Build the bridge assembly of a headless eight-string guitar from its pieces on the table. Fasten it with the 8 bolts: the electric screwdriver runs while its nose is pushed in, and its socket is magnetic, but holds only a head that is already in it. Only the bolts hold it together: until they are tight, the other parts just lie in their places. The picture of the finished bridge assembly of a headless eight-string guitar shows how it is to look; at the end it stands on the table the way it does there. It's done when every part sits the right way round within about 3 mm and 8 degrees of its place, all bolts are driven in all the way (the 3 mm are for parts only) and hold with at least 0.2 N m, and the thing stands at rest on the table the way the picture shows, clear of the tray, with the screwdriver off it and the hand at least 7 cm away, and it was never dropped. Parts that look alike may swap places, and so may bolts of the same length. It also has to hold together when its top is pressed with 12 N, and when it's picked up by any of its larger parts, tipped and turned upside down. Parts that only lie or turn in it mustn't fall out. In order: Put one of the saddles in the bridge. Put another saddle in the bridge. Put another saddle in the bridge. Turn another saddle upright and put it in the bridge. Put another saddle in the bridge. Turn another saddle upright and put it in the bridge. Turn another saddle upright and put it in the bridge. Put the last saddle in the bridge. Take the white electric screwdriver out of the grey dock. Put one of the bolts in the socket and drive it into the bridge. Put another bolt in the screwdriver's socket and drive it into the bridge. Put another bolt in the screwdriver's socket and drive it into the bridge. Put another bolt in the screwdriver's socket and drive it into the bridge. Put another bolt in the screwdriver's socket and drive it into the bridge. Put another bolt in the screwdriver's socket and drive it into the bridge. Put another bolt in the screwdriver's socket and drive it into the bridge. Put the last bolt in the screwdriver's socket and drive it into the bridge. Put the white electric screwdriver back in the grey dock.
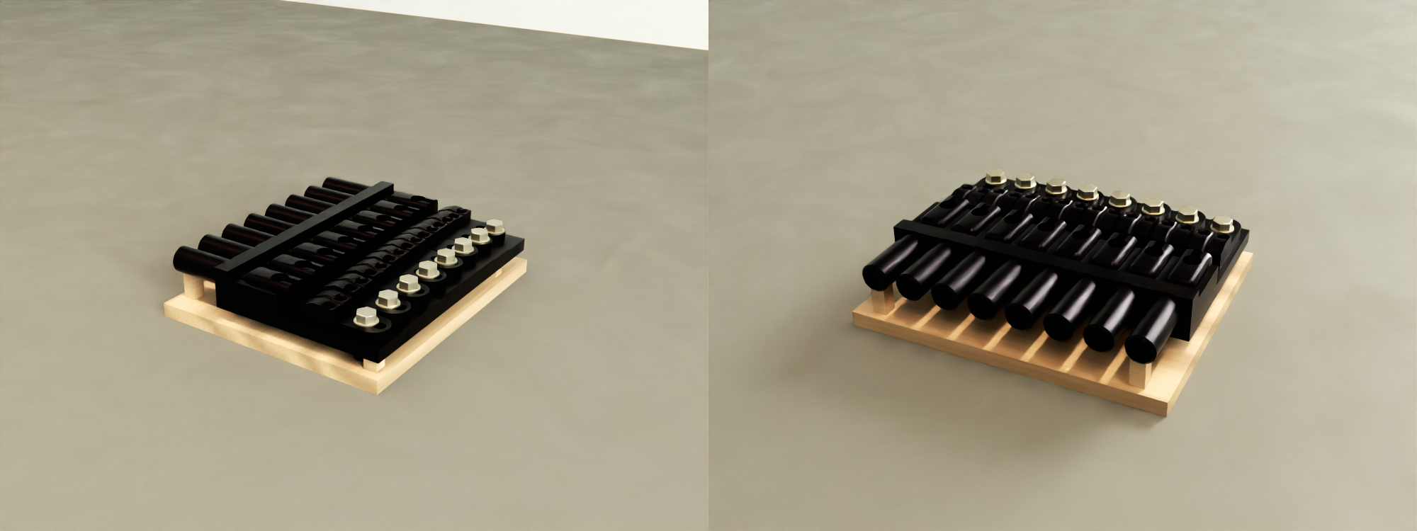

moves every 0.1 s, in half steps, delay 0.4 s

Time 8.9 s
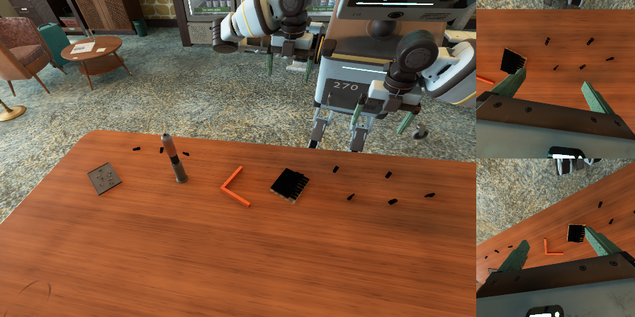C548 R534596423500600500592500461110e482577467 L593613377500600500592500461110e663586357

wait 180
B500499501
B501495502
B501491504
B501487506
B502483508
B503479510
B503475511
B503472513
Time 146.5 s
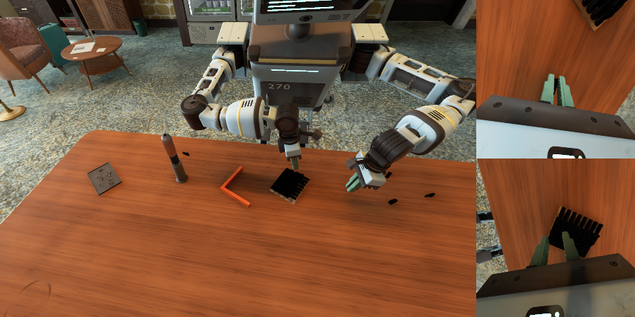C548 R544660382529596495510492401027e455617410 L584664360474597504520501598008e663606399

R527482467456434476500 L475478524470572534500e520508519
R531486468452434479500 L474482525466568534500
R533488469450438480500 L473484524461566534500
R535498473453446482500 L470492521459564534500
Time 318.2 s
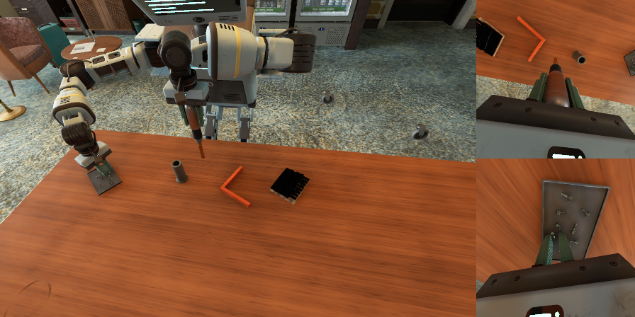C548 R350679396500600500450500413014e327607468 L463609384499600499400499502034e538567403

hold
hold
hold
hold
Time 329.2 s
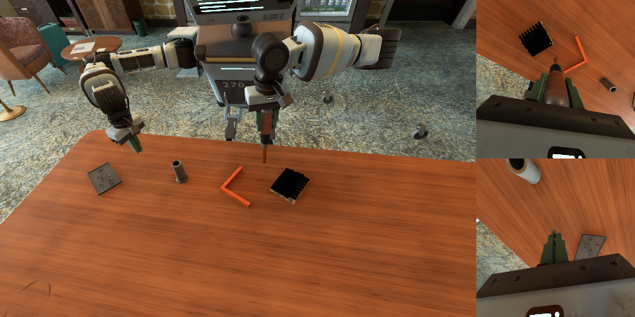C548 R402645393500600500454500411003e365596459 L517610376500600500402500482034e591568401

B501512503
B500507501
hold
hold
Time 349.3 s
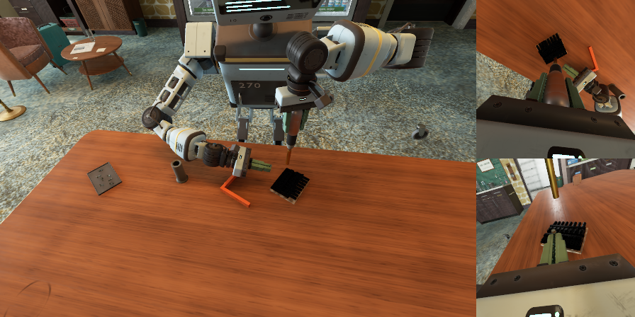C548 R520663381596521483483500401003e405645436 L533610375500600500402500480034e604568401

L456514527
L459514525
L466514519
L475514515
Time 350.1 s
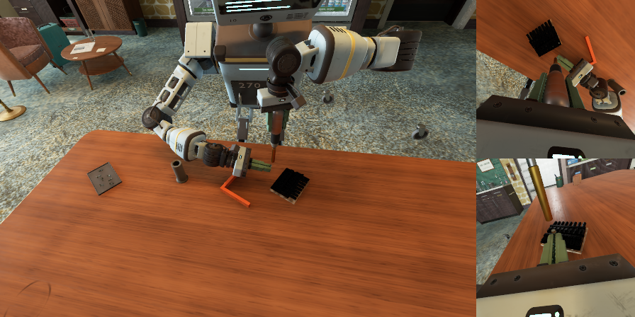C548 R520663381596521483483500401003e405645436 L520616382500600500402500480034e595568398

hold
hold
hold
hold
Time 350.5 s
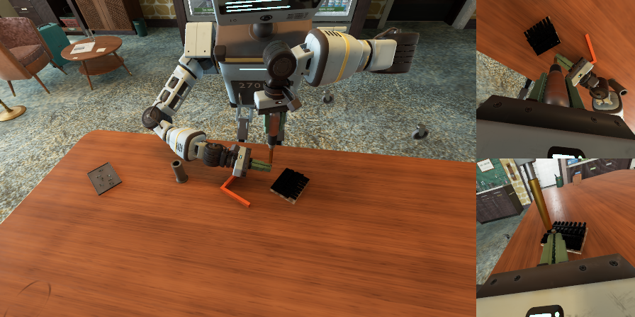C548 R520663381596521483483500401003e405645436 L519617382500600500402500480034e594569398

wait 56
L502500501
L503500499
L503502495
L501502494
L503504495
L502502496
L501502498
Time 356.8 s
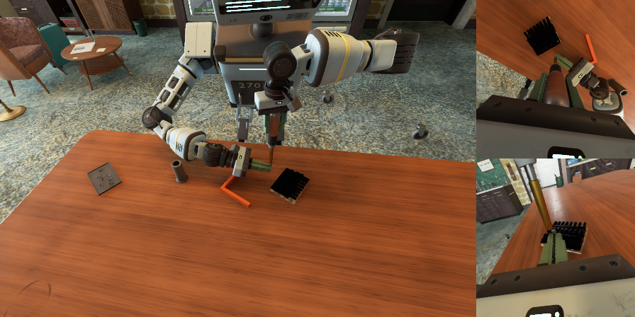C548 R520663381596521483483500401003e405645436 L520618382500600500402500480034e595569398

L500502500
L500504500
L500502500
L500502500500502500500
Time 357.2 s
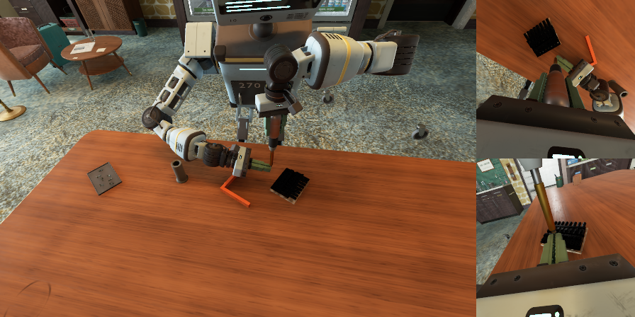C548 R520663381596521483483500401003e405645436 L520619381500600500402500480034e595570398

L502502501500514500500
L502502501500528500500
L500500500500536500500
L500500500500538500500
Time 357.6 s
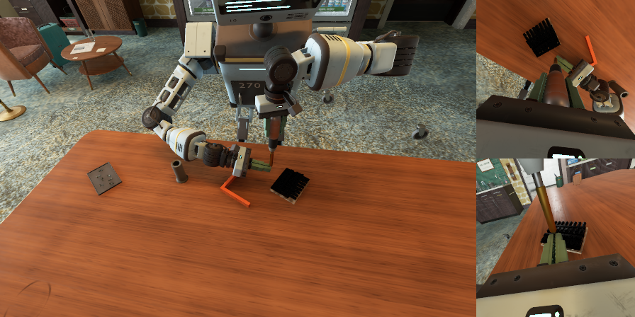C548 R520663381596521483483500401003e405645436 L520620381500600500402500481034e595570397

L500502500500538500500
L500502500500536500500
L502500501500536500500e500502500
L501500503500538500500
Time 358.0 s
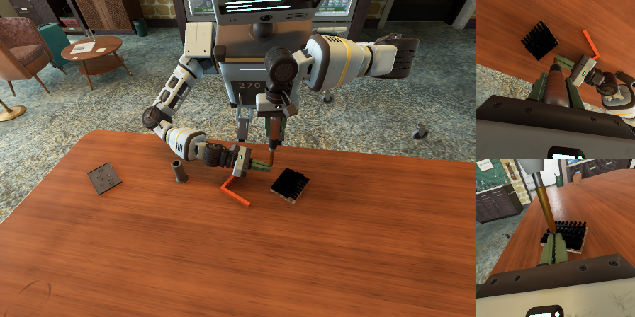C548 R520663381596521483483500401003e405645436 L520620381500600500400500505034e595572397

L501502503500538500500
L500500500501538498500
L500502500503536499500
L500500500501536498500
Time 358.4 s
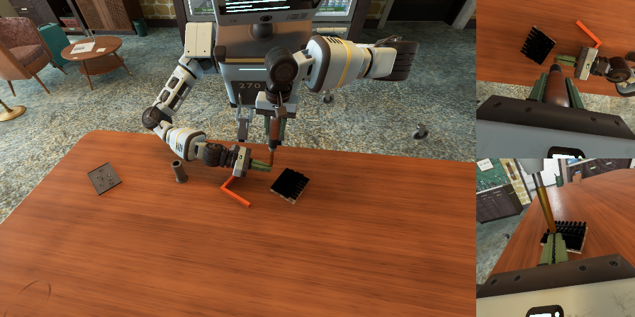C548 R520663381596521484483500401003e405645436 L520620381499600500405499532034e596573397

L501498503500536500500
L502498501500538500500
L502500501503538499500
L500500500503534499500
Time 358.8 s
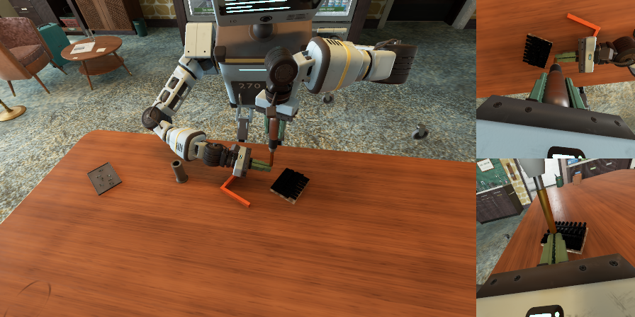C548 R520663381596521484483500401003e405645436 L520620381499600500416500554034e595575396

L500498500501522498500
hold
hold
hold
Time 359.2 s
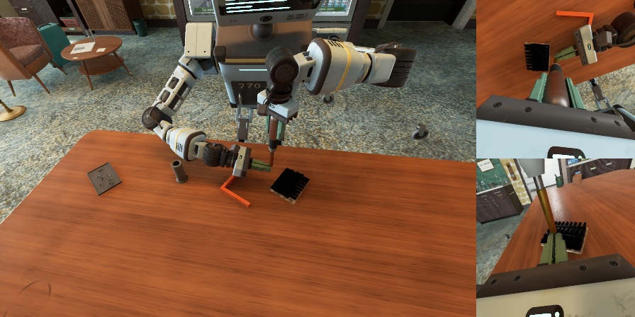C548 R520663381596521484483500401003e405645436 L520620381499600500436499577034e596577395

hold
hold
hold
hold
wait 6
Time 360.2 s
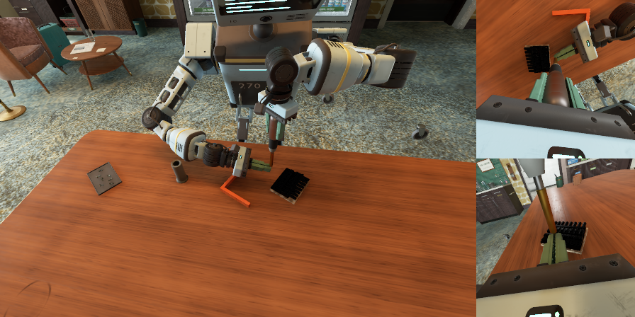C548 R520663381596521484483500401003e405645436 L520620381499600500439499579034e595577395

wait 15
L501496503
L501494503
hold
hold
L500496500
hold
hold
hold
hold
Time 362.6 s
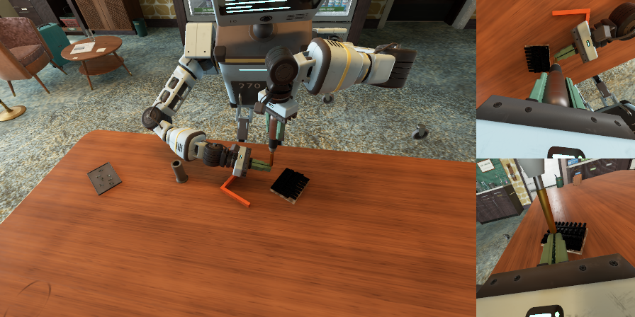C548 R520662381597520484483500401003e405645436 L520620381499600500439500579034e595577395

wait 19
R500502500502500501514
R500502500502500501508
R500500500500500500500
hold
R495500502
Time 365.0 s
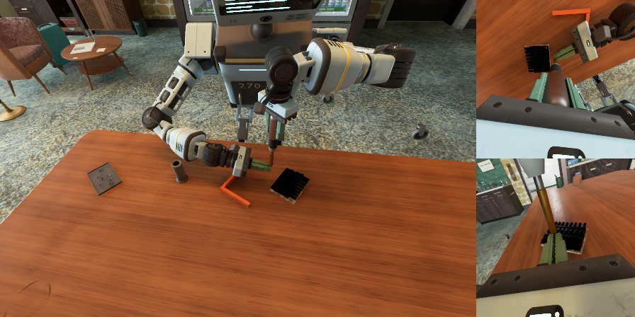C548 R520662381597520484483500401004e405645436 L520620381499600500439500579034e595577395

R482496505
R462492506502500501500
R436484509505502503500
R414476507513504504504 L503498495
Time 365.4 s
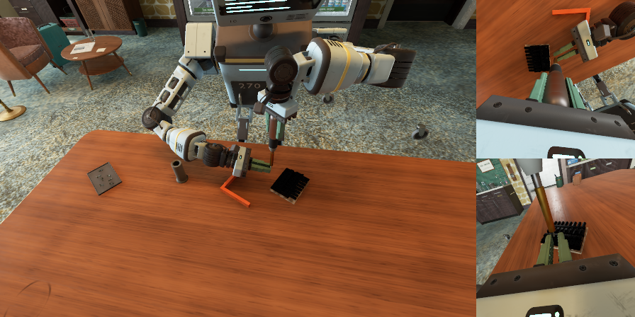C548 R520663381596521484483500401011e405645436 L520620381500600500439499579034e595577395

R402472506528506507500 L503500484
R399470502539510510497 L508510466
R400472500548514515500 L512524448e502512496
R401474499554518517500 L513534446
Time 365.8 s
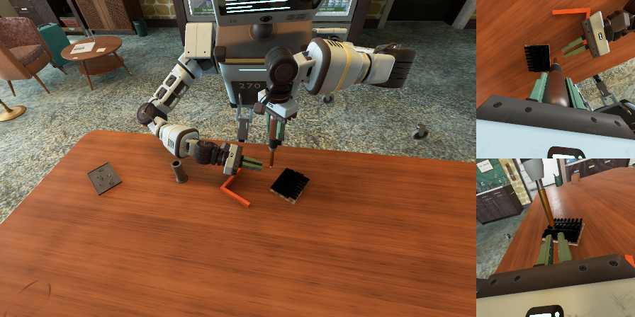C548 R507660383596523483481505402015e396640443 L520620381500600500439499579034e595577395

R402474499557522519500 L508540464
R402474499557524519500 L503538486
R402472499554528517500e474436525 L500526496
R401472499553530519500 L500516500
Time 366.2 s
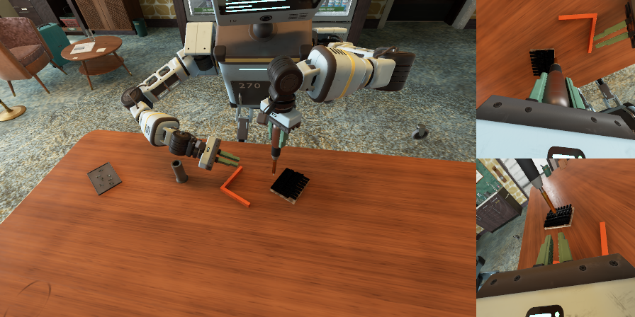C548 R485653383591538484470534411012e384624449 L522624371500600501439499579034e595579394

R401472499552532521500 L499512502
R401476499550536520500 L500506500
R399482498548538521500 L500502500
R394488498546540520500
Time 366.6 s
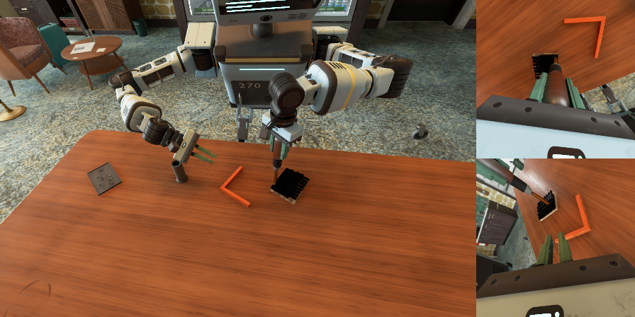C548 R464648382581557486447560440012e378611455 L523631369500600500439499579034e596583394

R394492498543542521500
R396498499541544522500
R394504498538546523500e497480505
R394512498536546522500
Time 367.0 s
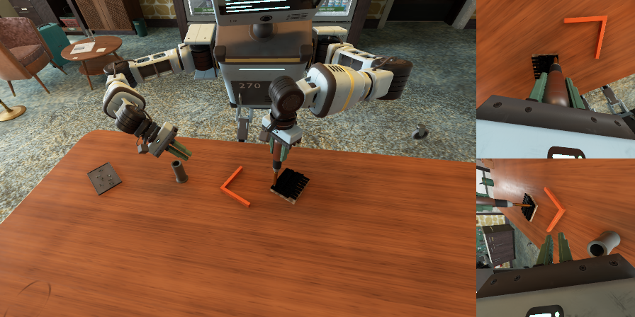C548 R445643382569571488429566475012e376605459 L523632369500600500439499579034e596584394

R396518499533548523500
R396524499531550524500
R397528497528552525500
R397530497525554526500
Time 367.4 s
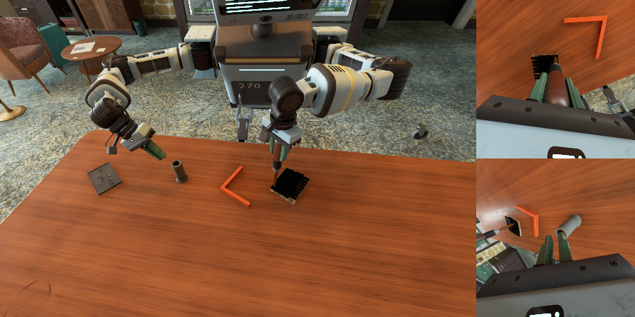C548 R419644381551585491418552525012e375601462 L523632369500600500439499579034e596584394

R394530498524554525500e503492488
R394530498521554526500
R394532498517556528500
R396536499514554527500
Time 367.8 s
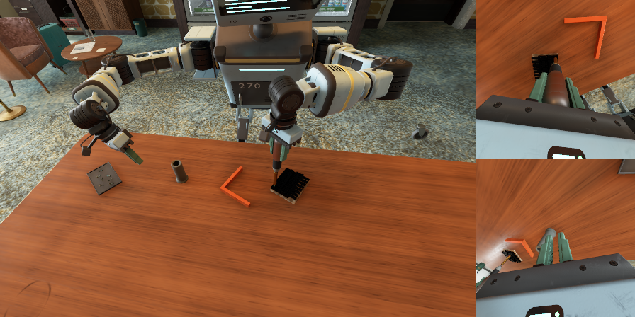C548 R396649381533594494429529565012e375600461 L523632369500600500439500579034e596584394

R395536496510550525500
R402544497507540521500
R414554498504528515500
R436558498502516510500
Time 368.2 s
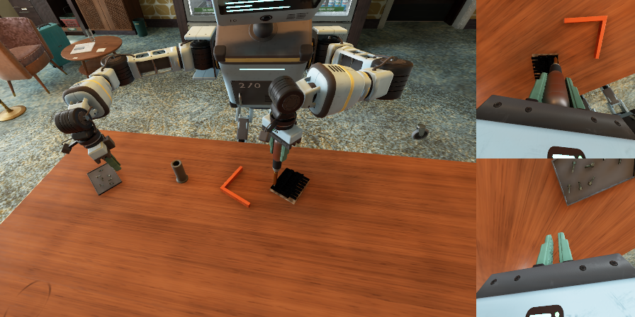C548 R377655380515599497454509588012e376599459 L523632369500600500439499579034e596584394

R463554498499506506500
R486544497
R496532498499500502500
R499522497
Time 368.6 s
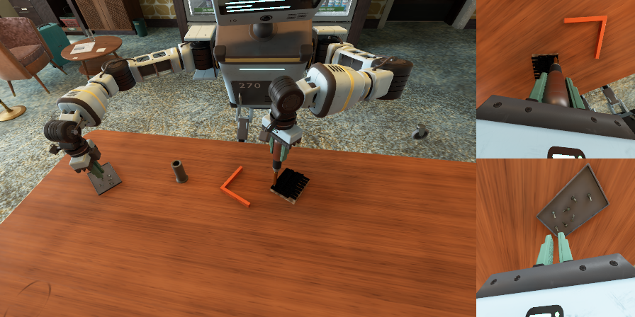C548 R357665380502600500479500598012e378602454 L523632369500600500439500579034e596584394

R501516498
R500512500
R500508500
R500504500
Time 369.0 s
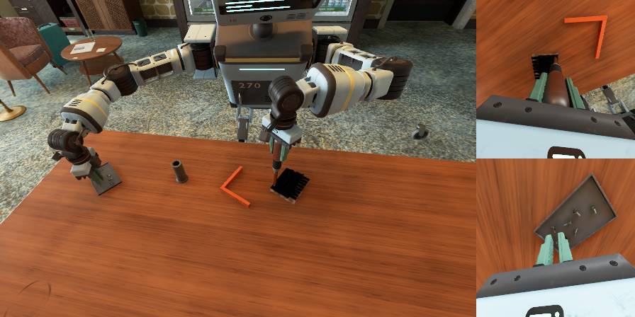C548 R353673380500600500481500598012e379606451 L523632369500600500439499579034e596584394

hold
hold
hold
hold
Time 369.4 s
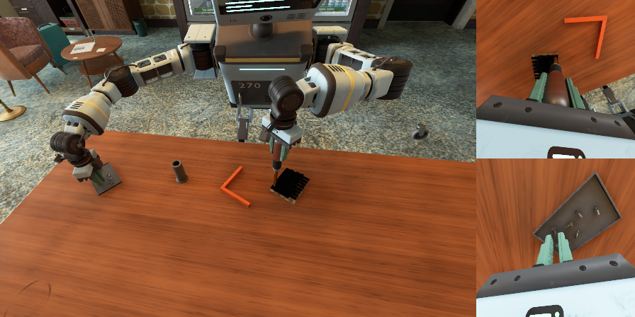C548 R353675380500600500481500598012e379606451 L523632369500600500439499579034e596584394

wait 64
R500502500
R500506500 L500500500
R500512500 L500504500
R500514500 L500504500
R500514500 L500502500
R501512498 L500500500
R501508498 L500500500500504500500
R500504500 L500500500500516500500
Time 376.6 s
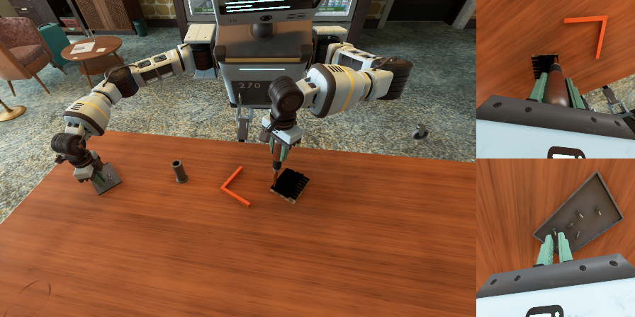C548 R353677380500600500481500598012e380607451 L523633369500600500439500579034e596584393

L502500501500530500500
L500500500500536500500
L500500500500538500500
L498502499500538500500
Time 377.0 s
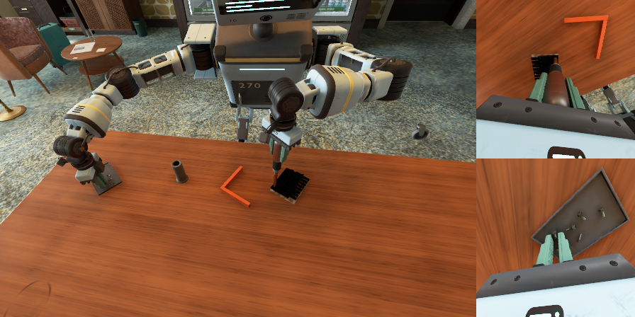C548 R353679379500600500481500598012e380608450 L523633369500600500440499580034e596584393

L499502497500536500500
L501502498500536500500
L503502499500538500500
L502504501498538499500e502498501
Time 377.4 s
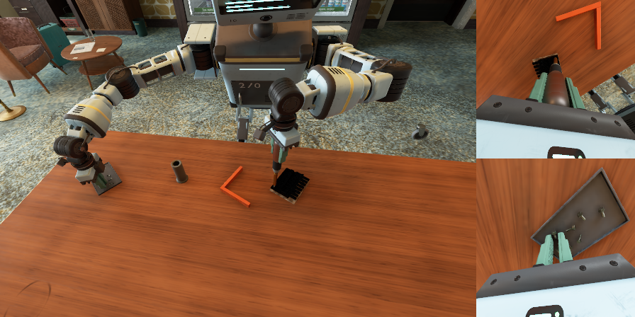C548 R353679380500600500481500598012e380608450 L523633369500600501464499593034e596586393

L500504500498534499500
L501502498498520499500
hold
L501504498
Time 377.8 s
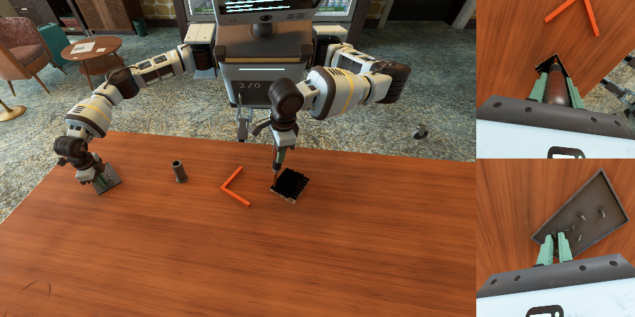C548 R353679380500600500481500598012e380608450 L523633369499600501492499600034e596586393

L501504498498500499500
hold
hold
hold
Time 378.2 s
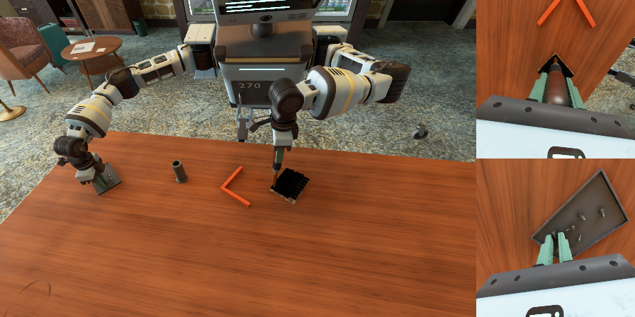C548 R353679380500600500481500598012e380608450 L523633369499600501504499600034e596586393

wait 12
L501500498
L501498498
hold
hold
hold
L500500500500498500500
L498500499500484500500
L498502499500470500500
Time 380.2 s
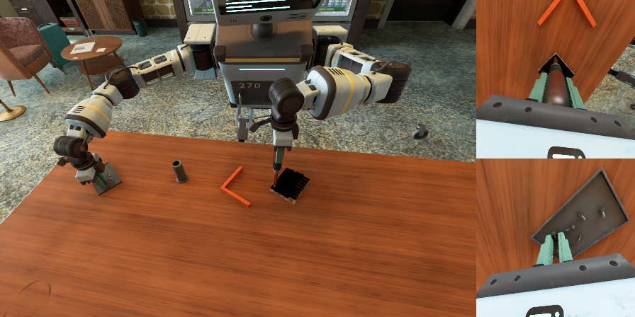C548 R353679380500600500481500598012e380608450 L523633369500600501505499600034e596586393

L500502500500464500500
L502502501500462500500
L502502501500462500500
L501502503500464500500
L499504502500464500500
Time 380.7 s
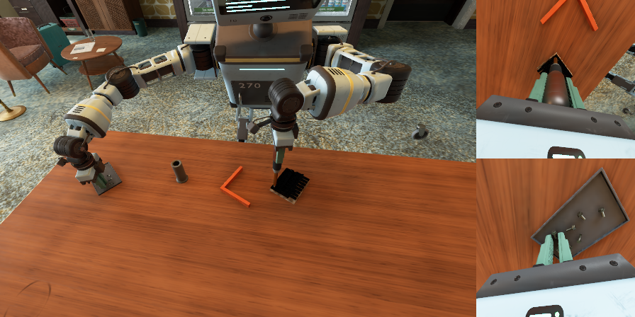C548 R353679380500600500481500598012e380608450 L523633369500600501493499600034e596586393

L497504501503462499500
L498504499503462499500
L500502500500466500500
L502498501500480500500
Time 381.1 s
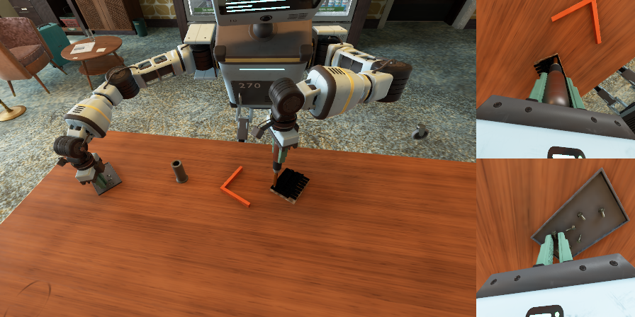C548 R353679380500600500481500598012e380608450 L523633369499600500463500593034e596585393

hold
hold
hold
hold
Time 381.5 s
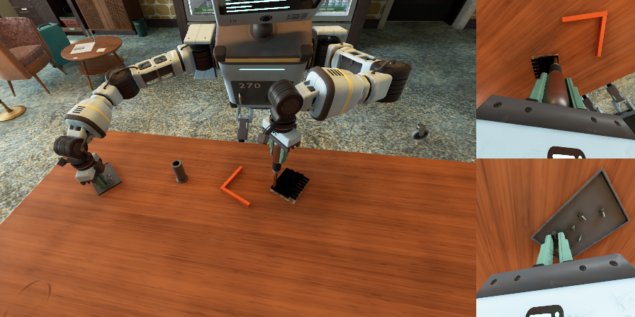C548 R353679379500600500481500598012e380608450 L523634369500600500440499580034e596585393

hold
hold
hold
hold
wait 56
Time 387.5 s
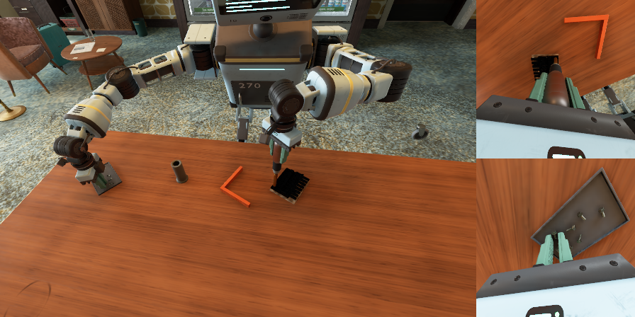C548 R353679379500600500481500598012e380608450 L523634369500600501440499580034e596585393

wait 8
R500500500500500500488
hold
L500500500
L500504500
L500508500
L500508500500498500500e500498500
L500510500
L500512500
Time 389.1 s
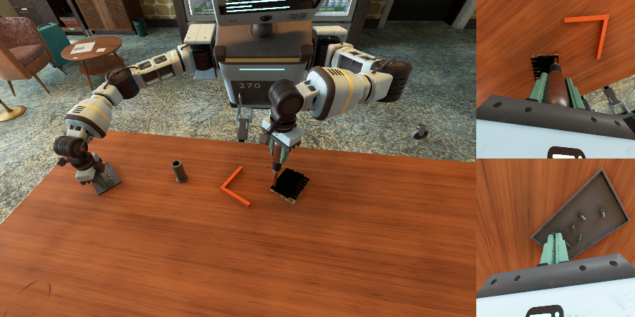C548 R353679379500600500481500598003e380608450 L523635369500600501440499580034e596586393

L500512500
L500510500
hold
R500494500 L502510501
